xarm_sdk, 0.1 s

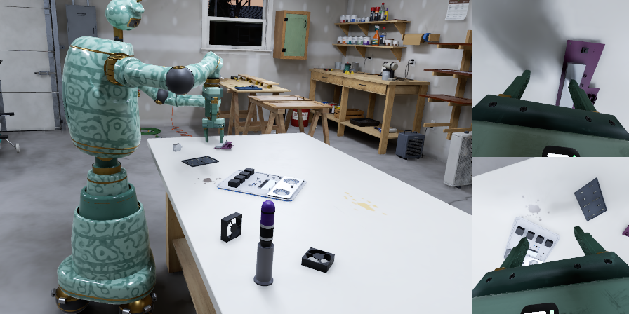R 411 -271 252, 0 0 -100, 1 100 0, 90. L 558 196 27, 6 -4 -100, 77 -64 8, 77. Base. Camera -3 -1827 557, 31 91 -28, 95 -31 4
right.set_servo_cartesian([410.6, -270.9, 252.1, 179.7, -0.1, 179.7])
right.set_gripper_position(694)
left.set_servo_cartesian([558.3, 196.3, 26.9, 175.5, -0.4, 50.4])
left.set_gripper_position(591)
base.move(0.0, 0.0, 0.0)

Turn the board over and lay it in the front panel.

right.set_servo_cartesian([412.6, -270.9, 251.3, 179.7, -0.2, 179.7])
left.set_servo_cartesian([557.0, 197.0, 27.4, 177.2, -0.4, 50.5])
left.set_gripper_position(598)
